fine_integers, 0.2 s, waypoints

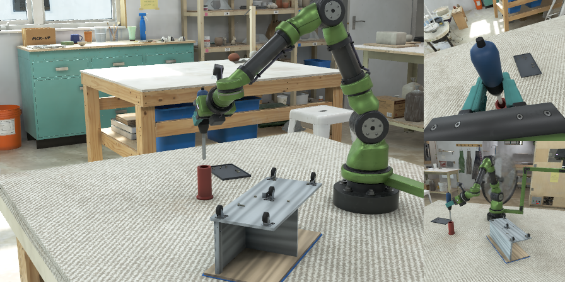R 341 -266 224, -12 -86 -49, -99 14 0, 32. Camera 1087 1149 540, -46 -85 -23, -88 48 -2
34128,-26594,22400,14457,-16655,8465,3238

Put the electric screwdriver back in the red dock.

34128,-26592,21799,14449,-16644,8478,2264
